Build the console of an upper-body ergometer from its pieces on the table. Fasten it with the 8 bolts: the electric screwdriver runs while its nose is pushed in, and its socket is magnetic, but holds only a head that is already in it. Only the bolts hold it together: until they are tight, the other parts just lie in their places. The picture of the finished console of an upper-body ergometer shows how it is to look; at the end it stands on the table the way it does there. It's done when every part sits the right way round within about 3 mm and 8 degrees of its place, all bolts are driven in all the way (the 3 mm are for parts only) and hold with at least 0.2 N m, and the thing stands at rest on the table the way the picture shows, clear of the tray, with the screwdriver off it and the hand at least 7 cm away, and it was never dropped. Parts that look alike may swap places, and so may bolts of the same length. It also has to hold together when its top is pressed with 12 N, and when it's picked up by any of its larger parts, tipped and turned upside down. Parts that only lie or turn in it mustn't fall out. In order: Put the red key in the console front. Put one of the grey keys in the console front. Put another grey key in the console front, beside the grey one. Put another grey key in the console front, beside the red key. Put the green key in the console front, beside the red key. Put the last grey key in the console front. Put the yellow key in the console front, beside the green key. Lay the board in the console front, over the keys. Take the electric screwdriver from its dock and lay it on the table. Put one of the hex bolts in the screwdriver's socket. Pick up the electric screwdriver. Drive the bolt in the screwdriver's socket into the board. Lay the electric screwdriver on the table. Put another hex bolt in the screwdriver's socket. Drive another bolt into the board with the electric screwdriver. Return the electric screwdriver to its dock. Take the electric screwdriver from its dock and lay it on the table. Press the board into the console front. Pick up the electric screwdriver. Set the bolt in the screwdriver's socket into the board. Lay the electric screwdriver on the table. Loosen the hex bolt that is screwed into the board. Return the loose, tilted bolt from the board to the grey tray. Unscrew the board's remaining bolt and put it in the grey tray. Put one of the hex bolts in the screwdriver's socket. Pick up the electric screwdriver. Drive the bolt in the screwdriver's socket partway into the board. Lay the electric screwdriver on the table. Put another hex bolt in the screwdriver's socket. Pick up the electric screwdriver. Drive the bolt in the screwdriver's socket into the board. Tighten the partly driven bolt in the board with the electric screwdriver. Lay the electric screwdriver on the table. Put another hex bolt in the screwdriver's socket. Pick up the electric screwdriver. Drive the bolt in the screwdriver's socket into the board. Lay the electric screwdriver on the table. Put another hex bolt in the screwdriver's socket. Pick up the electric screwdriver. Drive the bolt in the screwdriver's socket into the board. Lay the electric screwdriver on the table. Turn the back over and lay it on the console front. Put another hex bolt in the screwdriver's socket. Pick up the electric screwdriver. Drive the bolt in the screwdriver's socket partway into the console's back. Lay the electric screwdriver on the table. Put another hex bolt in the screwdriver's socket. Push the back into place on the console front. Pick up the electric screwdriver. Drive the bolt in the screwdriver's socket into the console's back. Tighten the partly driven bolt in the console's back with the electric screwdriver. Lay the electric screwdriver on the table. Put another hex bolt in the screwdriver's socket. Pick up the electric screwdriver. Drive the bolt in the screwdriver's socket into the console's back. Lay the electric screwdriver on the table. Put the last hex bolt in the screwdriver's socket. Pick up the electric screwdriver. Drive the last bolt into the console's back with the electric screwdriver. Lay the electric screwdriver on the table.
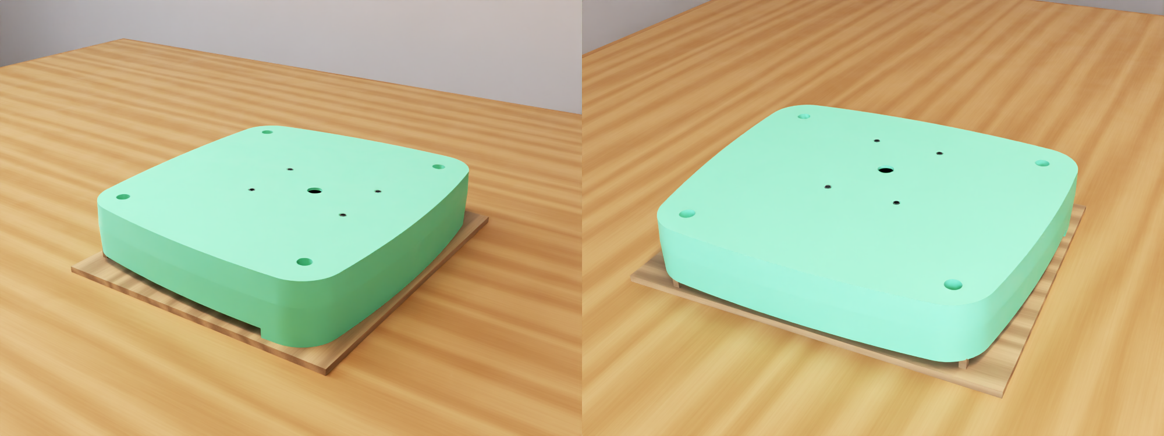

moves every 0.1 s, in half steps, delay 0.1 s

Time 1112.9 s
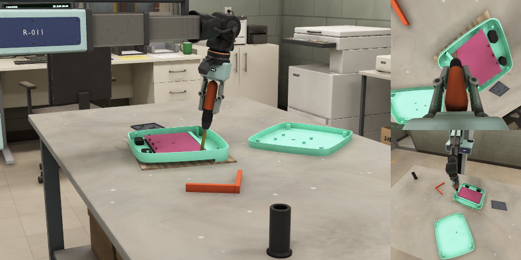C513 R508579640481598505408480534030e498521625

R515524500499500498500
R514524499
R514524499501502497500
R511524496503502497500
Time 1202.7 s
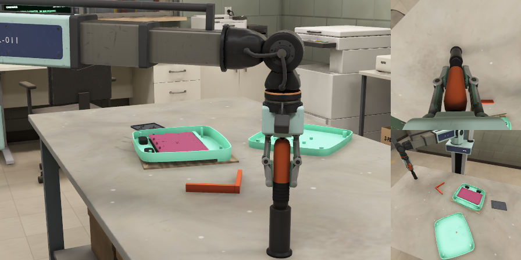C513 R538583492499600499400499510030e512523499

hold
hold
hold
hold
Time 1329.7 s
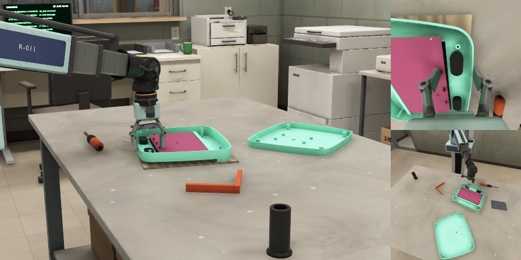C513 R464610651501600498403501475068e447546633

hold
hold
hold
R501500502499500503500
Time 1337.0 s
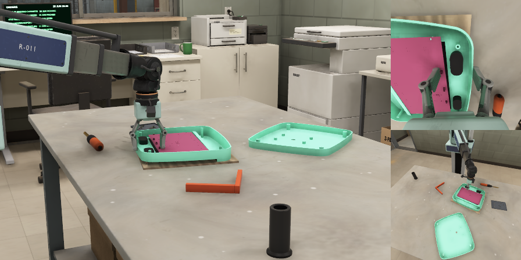C513 R464610651499600498403499475068e448545633

hold
hold
hold
hold
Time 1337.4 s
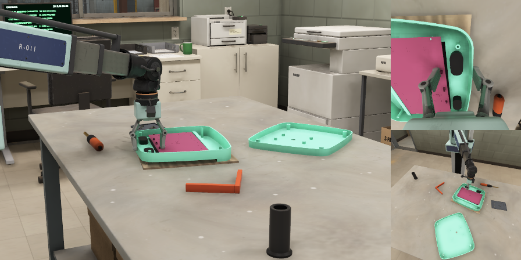C513 R464610651499600498403499475068e448545633

hold
hold
hold
hold
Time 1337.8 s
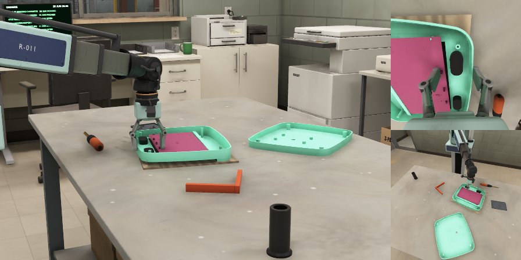C513 R464610651499600498403499475068e448545633

hold
hold
hold
hold
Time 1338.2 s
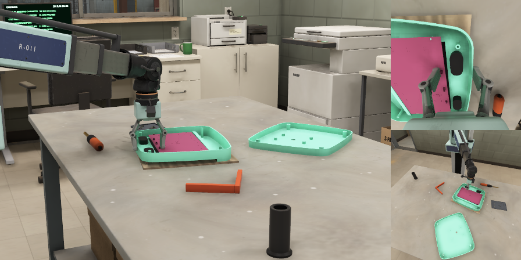C513 R464610651499600498403499475068e448545633

hold
hold
hold
hold
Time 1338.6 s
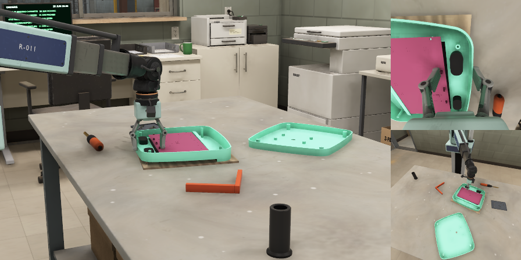C513 R464610651499600498403499475068e448545633

hold
hold
hold
hold
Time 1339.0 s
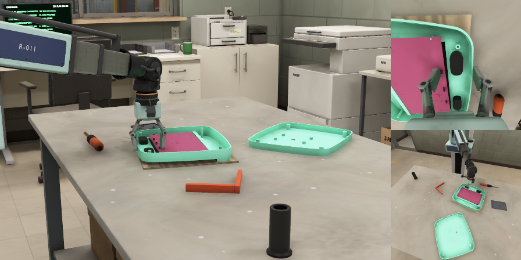C513 R464610651499600498403499475068e448545633

hold
hold
hold
hold
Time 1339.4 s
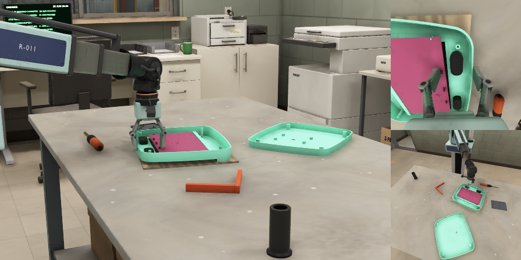C513 R464610651499600498403499475068e448545633

hold
hold
hold
hold
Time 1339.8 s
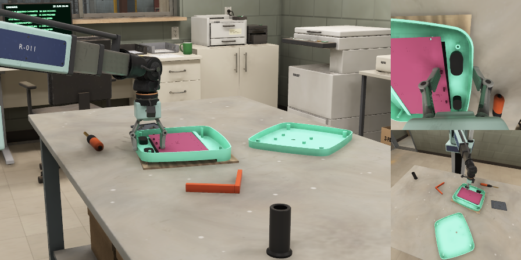C513 R464610651499600498403499475068e448545633

hold
hold
hold
hold
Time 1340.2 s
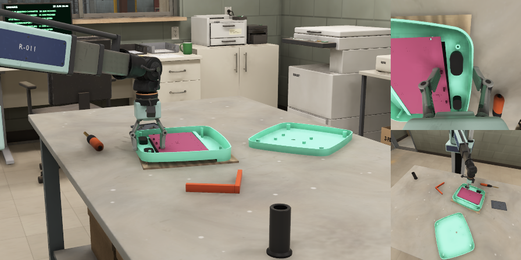C513 R464610651499600498403499475068e448545633

hold
hold
hold
hold
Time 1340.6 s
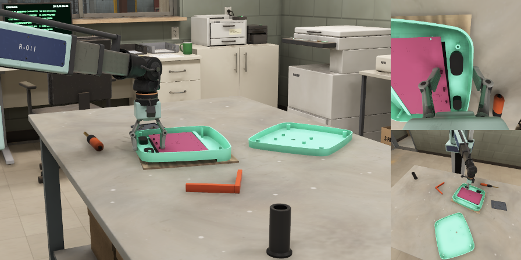C513 R464610651499600498403499475068e448545633

hold
hold
hold
hold
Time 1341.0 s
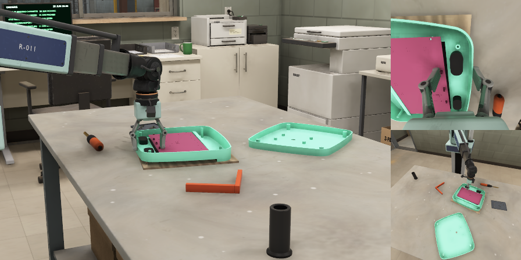C513 R464610651499600498403499475068e448545633

hold
hold
hold
hold
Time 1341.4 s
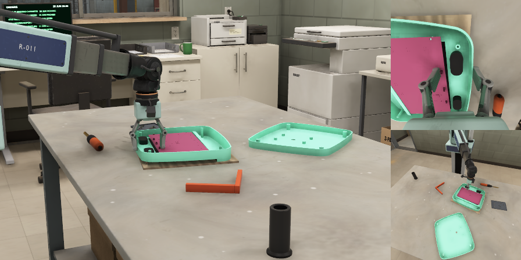C513 R464610651499600498403499475068e448545633

hold
hold
hold
hold
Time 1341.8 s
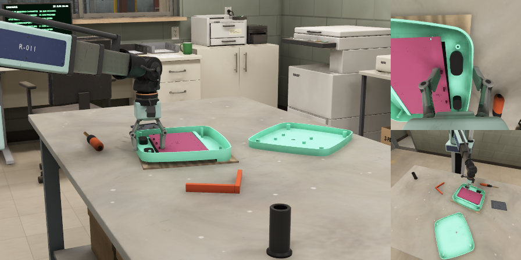C513 R464610651499600498403499475068e448545633

hold
hold
hold
hold
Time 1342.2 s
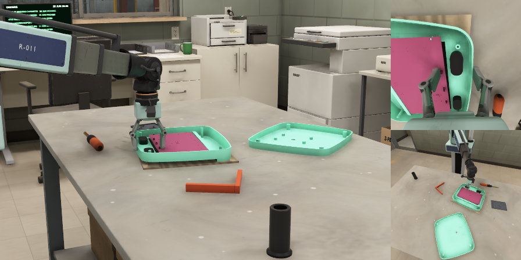C513 R464610651499600498403499475068e448545633

hold
hold
hold
hold
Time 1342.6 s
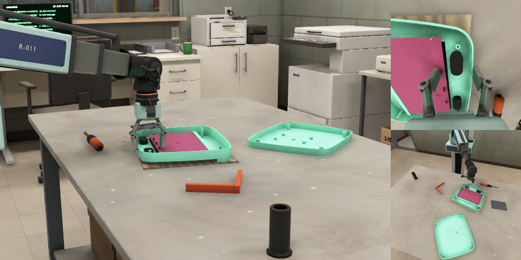C513 R464610651499600498403499475068e448545633

hold
hold
hold
hold
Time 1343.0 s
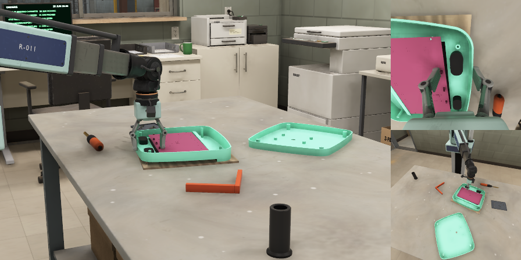C513 R464610651499600498403499475068e448545633

hold
hold
hold
hold
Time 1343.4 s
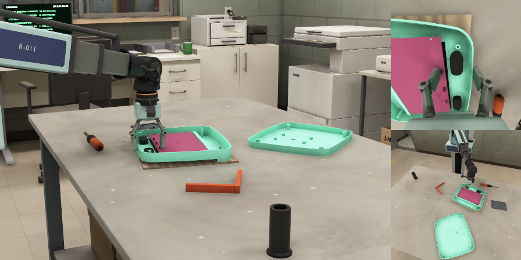C513 R464610651499600498403499475068e448545633

hold
hold
hold
hold
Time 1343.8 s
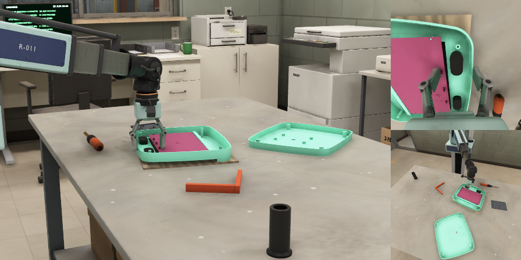C513 R464610651499600498403499475068e448545633

hold
hold
hold
hold
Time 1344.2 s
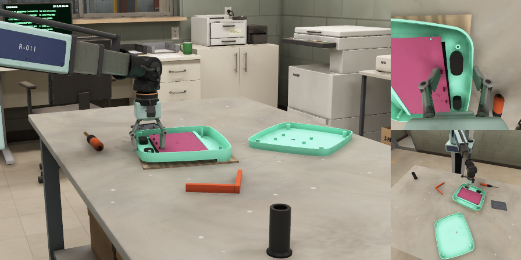C513 R464610651499600498403499475068e448545633

hold
hold
hold
hold
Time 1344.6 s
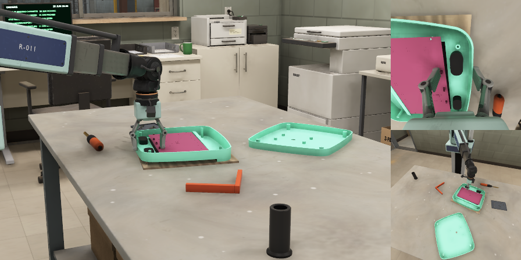C513 R464610651499600498403499475068e448545633

hold
hold
hold
hold
